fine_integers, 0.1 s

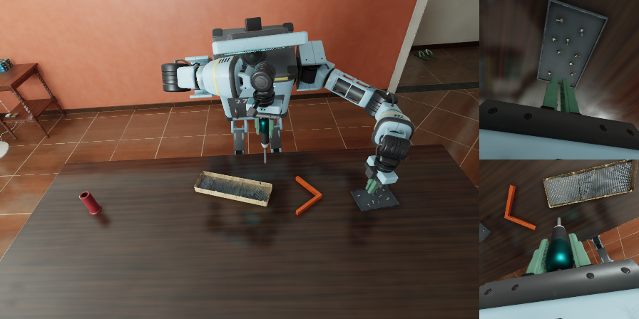R 472 19 277, 1 0 -100, -27 -96 0, 34. L 588 399 68, -2 -10 -99, 98 17 -4, 7. Base. Camera 1240 -22 887, -72 -5 -69, 0 100 -8
47229,1940,27720,-31103,4311,-145,3442,58764,39931,6751,19829,23659,-1410,691,0,0,0

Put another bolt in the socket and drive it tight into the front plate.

46629,3676,28608,-31095,4302,-163,1970,59270,44075,5818,16349,26582,-540,846,1,-1,0
